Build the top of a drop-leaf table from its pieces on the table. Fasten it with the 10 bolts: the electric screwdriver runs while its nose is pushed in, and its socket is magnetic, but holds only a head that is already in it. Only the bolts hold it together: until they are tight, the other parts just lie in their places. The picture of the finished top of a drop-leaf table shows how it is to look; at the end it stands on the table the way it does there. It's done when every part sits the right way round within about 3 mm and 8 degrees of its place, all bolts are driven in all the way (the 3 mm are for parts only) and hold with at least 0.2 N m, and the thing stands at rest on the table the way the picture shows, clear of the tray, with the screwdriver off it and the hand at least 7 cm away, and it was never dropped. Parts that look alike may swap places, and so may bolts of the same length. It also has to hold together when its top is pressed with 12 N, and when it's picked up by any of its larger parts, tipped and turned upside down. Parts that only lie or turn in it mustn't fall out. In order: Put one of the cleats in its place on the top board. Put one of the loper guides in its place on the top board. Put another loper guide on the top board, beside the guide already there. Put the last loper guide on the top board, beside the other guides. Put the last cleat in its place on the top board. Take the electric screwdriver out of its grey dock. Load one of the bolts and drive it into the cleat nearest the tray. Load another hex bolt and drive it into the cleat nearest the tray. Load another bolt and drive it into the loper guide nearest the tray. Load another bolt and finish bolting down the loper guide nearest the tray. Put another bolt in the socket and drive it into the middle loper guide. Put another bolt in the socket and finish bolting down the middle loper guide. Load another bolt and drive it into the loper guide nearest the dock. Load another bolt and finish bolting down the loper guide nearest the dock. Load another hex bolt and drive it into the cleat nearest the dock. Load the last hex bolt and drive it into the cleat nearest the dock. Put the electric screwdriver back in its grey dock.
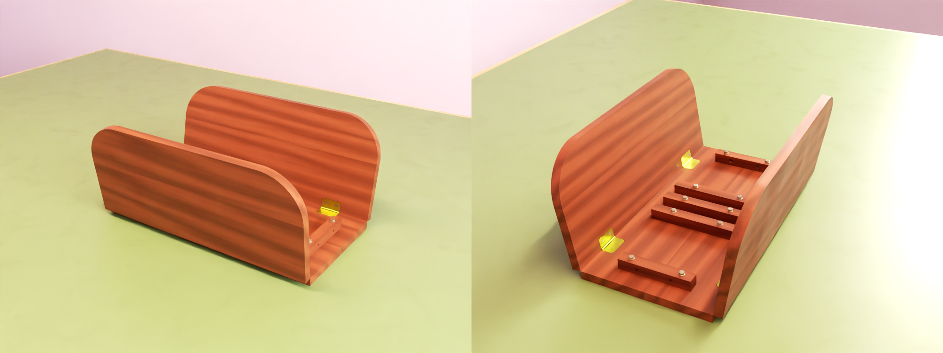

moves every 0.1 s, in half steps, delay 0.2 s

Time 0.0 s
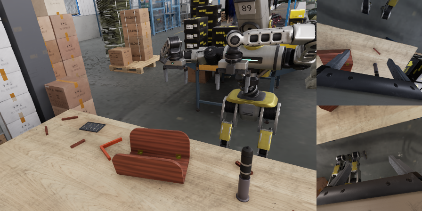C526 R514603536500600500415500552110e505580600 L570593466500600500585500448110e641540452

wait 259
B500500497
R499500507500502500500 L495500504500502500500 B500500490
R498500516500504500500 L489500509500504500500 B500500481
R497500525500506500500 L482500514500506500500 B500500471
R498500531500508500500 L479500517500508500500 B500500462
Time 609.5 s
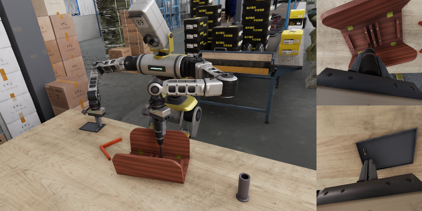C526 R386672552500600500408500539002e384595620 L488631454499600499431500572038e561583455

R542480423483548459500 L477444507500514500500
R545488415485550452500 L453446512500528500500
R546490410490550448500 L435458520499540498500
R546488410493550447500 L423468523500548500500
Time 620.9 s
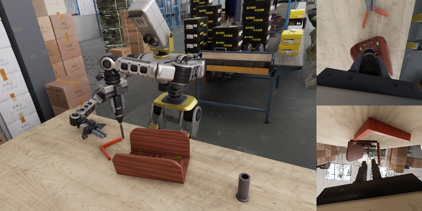C526 R411654491580538453533538586014e391629585 L449605460499600501582500558037e520567459

R455524570487468568500 L588518451499552498500
R455524570489464565500 L588520451500552500500
R455522570493460563500 L586518452500552500500
R454520573499456561500 L587518454499550498500
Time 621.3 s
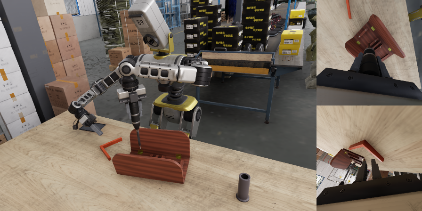C526 R402659505564567461495553584014e387622594 L466609451499600501596500526037e534569455

R451520572502454558500 L587518454499550498500
R451518572505450554500 L588518451502552499500
R452518573508448553500 L588516451502552499500e572510512
R453516571512448551500 L586516452500552500500
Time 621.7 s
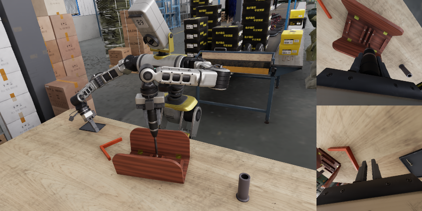C526 R392664520538590478445541573014e384613603 L485613441500600501599500488037e552574454

R454514568514450546500 L580518457498548501500
R463510554514460535500 L554526469499534498500
R476508538513472523500 L528532484499518498500
R486504519507486512500 L510522494500508500500
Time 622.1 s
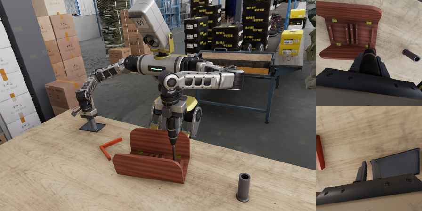C526 R382667536507600495412509547014e382606609 L503618431500600501588500453037e567577457

hold
hold
hold
hold
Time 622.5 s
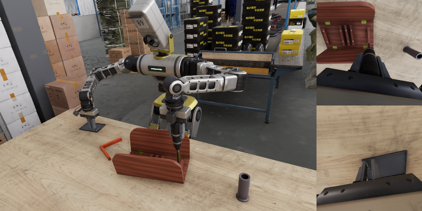C526 R380667539500600500408500539014e382604611 L506622429500600501586500448037e570579458

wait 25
L500504506
L503514512
L503516512
L503512507
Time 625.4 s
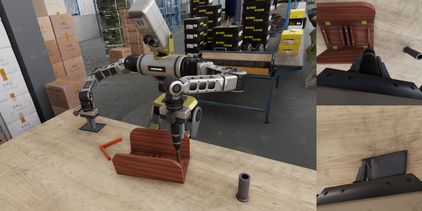C526 R380667539500600500408500539014e382604611 L506623430500600501586500448037e571579458

hold
L500500500
hold
hold
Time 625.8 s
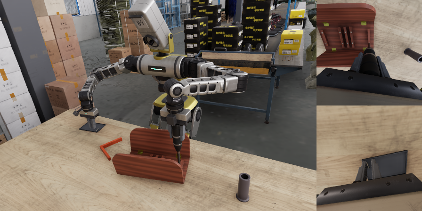C526 R380667539500600500408500539014e382604611 L506626431500600501586500448037e572580459

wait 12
L501500502
L499504503
L500506500
L500504500
L500504500
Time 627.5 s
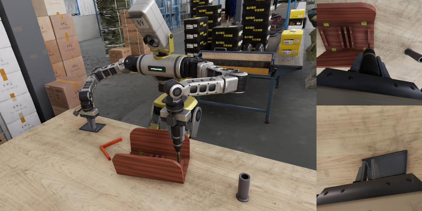C526 R380667539500600500408500539014e382604611 L506626432500600501586500448037e572581459

L500506500
L500508500
L500508500
L500508500
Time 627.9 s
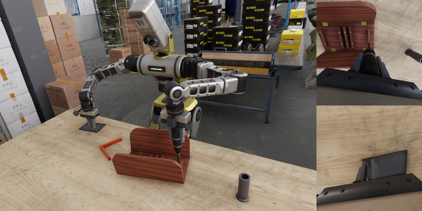C526 R380667539500600500408500539014e382604611 L506628431500600501586500448037e572581459

hold
hold
hold
hold
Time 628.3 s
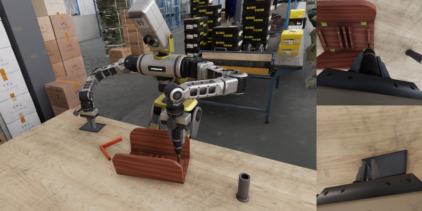C526 R380667539500600500408500539014e382604611 L506630431500600501586500448037e572582459

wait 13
L500502500
L501506502
L501508502
hold
L501506502
L501508502
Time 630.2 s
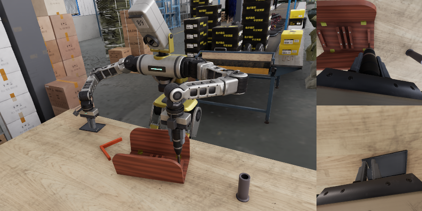C526 R380667539500600500408500539014e382604611 L506630432500600501586500448037e572582459

hold
hold
hold
hold
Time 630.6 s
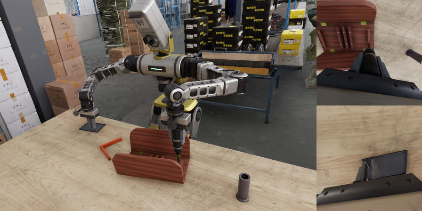C526 R380667539500600500408500539014e382604611 L506630432500600500586500448037e572582459

L501506502
L501508502e500514500
hold
hold
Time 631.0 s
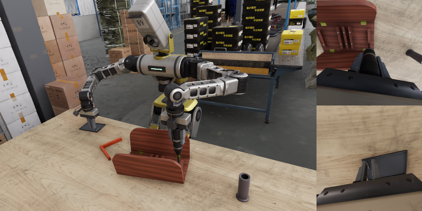C526 R380668539500600500408500539014e382605611 L506631432500600500586500448037e572583459

L501506502
L501510502
hold
hold
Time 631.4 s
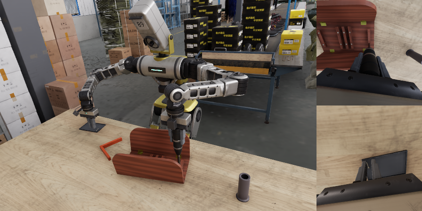C526 R380667539500600500408500539014e382605611 L506631432500600500586500448037e572584459

hold
L500508500
L500510500
hold
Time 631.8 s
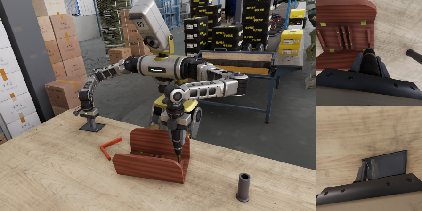C526 R380667539500600500408500539014e382605611 L506631432500600500586500448037e573584459

L501508502
hold
L501510502
hold
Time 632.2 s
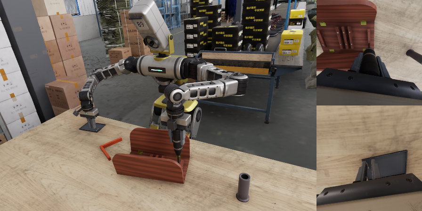C526 R380667539500600500408500539014e382605611 L506631432500600500586500448037e572584459

hold
hold
hold
hold
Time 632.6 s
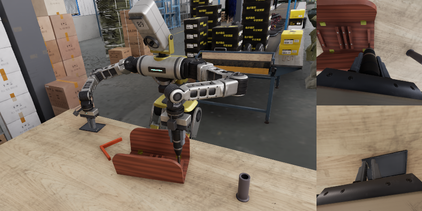C526 R380667539500600500408500539014e382605611 L506631432500600500586500448037e572584459

hold
hold
L501510502
hold
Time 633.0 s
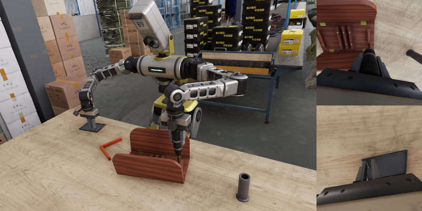C526 R380667539500600500408500539014e382605611 L506631432500600500586500448037e572584459

hold
L500508500502500499500
hold
L503510501
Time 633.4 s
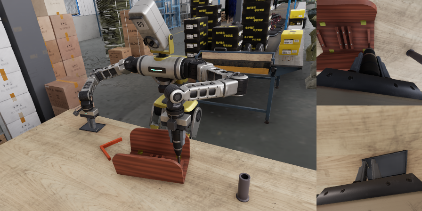C526 R380667539500600500408500539014e382605611 L506632432500600500586500448037e573584459

hold
hold
hold
hold
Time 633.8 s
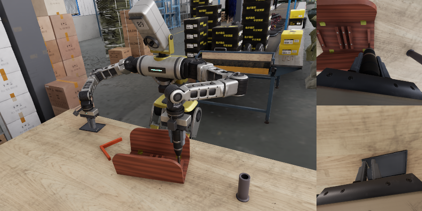C526 R380667539500600500408500539014e382605611 L506632432500600500586500448037e573584459

hold
L500510500
hold
hold
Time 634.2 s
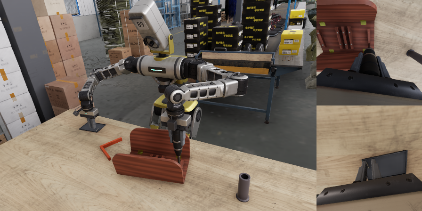C526 R380667539500600500408500539014e382605611 L506632432500600500586500448037e573584459

hold
hold
hold
hold
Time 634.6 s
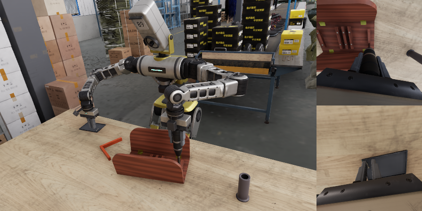C526 R380667539500600500408500539014e382605611 L506632432500600500586500448037e572584459

L501510502
hold
hold
hold
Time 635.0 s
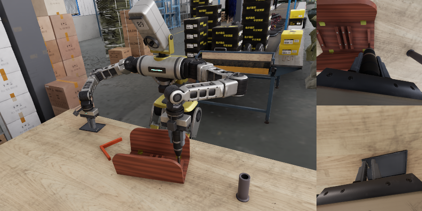C526 R380667539500600500408500539014e382605611 L506632432500600500586500448037e572584459

hold
hold
hold
hold
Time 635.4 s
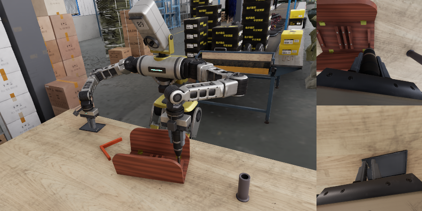C526 R380667539500600500408500539014e382605611 L506632432500600500586500449037e572584459

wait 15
R501504502
R504512509
R507518517
R507518517
R507518512
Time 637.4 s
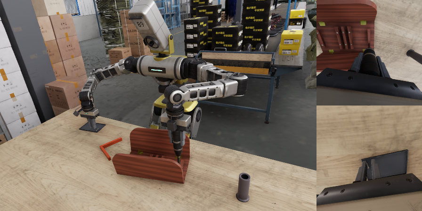C526 R380669540500600500408500539014e382605612 L506632432500600500586500448037e572584459

R502518506
R501516502
hold
R500504500
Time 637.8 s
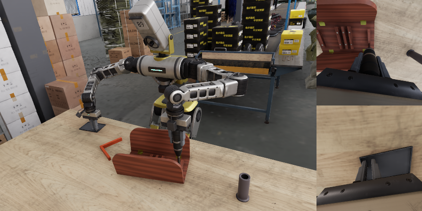C526 R381673543500600500408500539014e383604614 L506632432500600500586500448037e572584459

R494504502
R491504504
R489504505
R489504505
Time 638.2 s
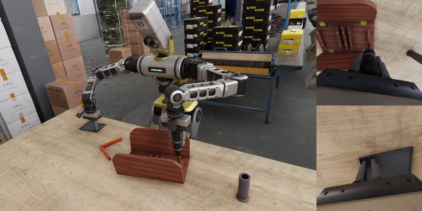C526 R381673543500600500408500539014e383604614 L506632432500600500586500448037e572584459

hold
R498500501
R500496500
R504492498
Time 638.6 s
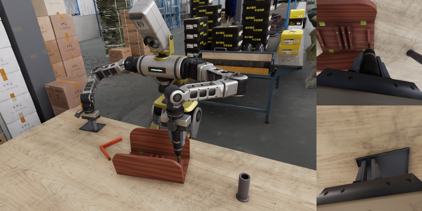C526 R379673544500600500408500539014e383603614 L506632432500600500586500448037e572584459

R515494494
R522500491
R516512491
R505516496
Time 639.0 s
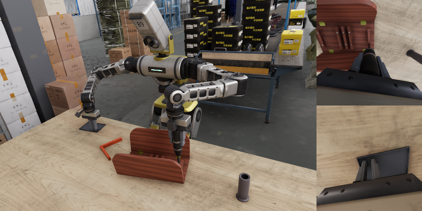C526 R380672544500600500408500539014e383603614 L506632432500600500586500448037e572584459

R500512500
hold
hold
R500504500500500500486
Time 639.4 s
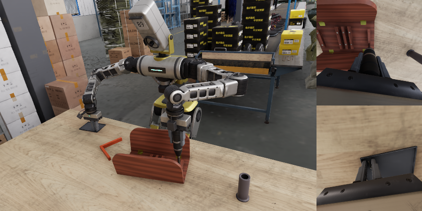C526 R382674543500600500408500539014e383605613 L506632432500600500586500448037e572584459

R500502500
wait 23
R500498500 L503508501
R501480497 L503496501
R504460490498506496500 L503482501
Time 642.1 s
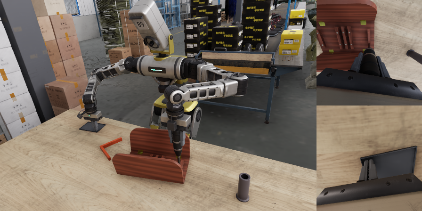C526 R382674543500600500408500539002e383605613 L506632432500600500586500448037e572584459

R520458468492522481500 L500464500
R536468445485538467500 L494442502500496500500
R547480429483548457500 L467442515500482500500
R551488423487550451500 L438454529500466500500
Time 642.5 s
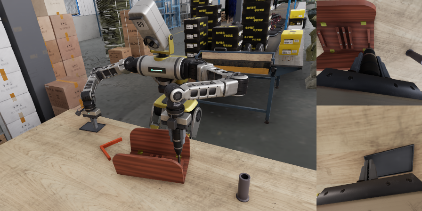C526 R384668539505600497411506546002e382604613 L506629432500600501586500449037e572583459

R550490421490550448500 L421466540499456498500
R550490421493550447500 L413472546500450500500
R553488423496548443500 L411478547500448500500
R551486423500544442500 L410480545500448500500e423478492
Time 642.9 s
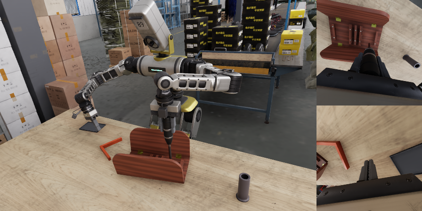C526 R395664523535591480442538572002e383612606 L495619437501600501595500469037e563579456

R549486424504540440500 L410478545501448502500
R549486424508536439500 L410476545501448502500
R549484424511534437500 L410476545498448501500
R547482425512530435500 L410476545498448501500
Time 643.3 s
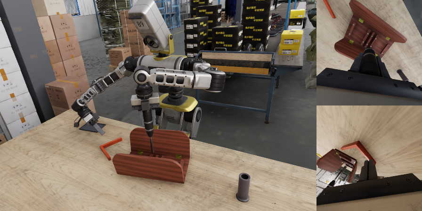C526 R406661506562569464490553584002e386622597 L475614447500600501600500508037e545575454

R545482426514524434500 L411476547500448500500
R544482426516520433500 L413476546500448500500
R542482429519516434500 L411478547500448500500
R540484434518510439500 L411478547499448503500
